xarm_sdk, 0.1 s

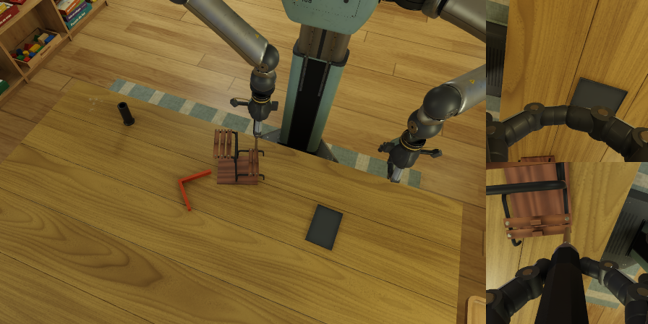R 404 -101 205, 2 -4 -100, -94 -35 0, 21, tips 0 -21 144, 23 78 145, 0 17 145, -23 77 145. L 454 344 261, -1 0 -100, 98 19 -1, 0, tips 0 7 128, 23 -88 141, 0 -4 130, -23 -80 144. Base. Camera 1106 123 1143, -50 -20 -85, -37 93 0
right.set_servo_cartesian([404.2, -100.9, 205.5, -179.8, -2.4, -69.7])
right.set_gripper_position(141)
right.move_thumb(0.0, -21.4, 144.3)
right.move_index(23.0, 78.1, 145.3)
right.move_middle(0.0, 17.2, 144.8)
right.move_ring(-23.0, 77.2, 145.1)
left.set_servo_cartesian([454.5, 343.8, 261.3, -179.7, 0.1, 100.7])
left.set_gripper_position(0)
left.move_thumb(0.0, 7.0, 127.5)
left.move_index(23.0, -88.1, 140.6)
left.move_middle(0.0, -4.4, 129.7)
left.move_ring(-23.0, -79.7, 143.8)
base.move(0.0, 0.0, 0.0)

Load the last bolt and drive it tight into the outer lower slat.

right.set_servo_cartesian([404.7, -101.2, 206.9, -179.6, -2.4, -69.7])
right.set_gripper_position(43)
right.move_thumb(0.0, -1.2, 136.1)
right.move_index(23.0, 77.7, 145.4)
right.move_middle(0.0, -11.7, 129.0)
left.set_servo_cartesian([454.6, 343.9, 261.2, -179.7, 0.2, 100.7])
left.move_thumb(0.0, 5.0, 126.6)
left.move_index(23.0, -90.9, 138.4)
left.move_middle(0.0, -0.6, 127.1)
left.move_ring(-23.0, -80.7, 143.7)
base.move(0.1, -0.1, 0.0)
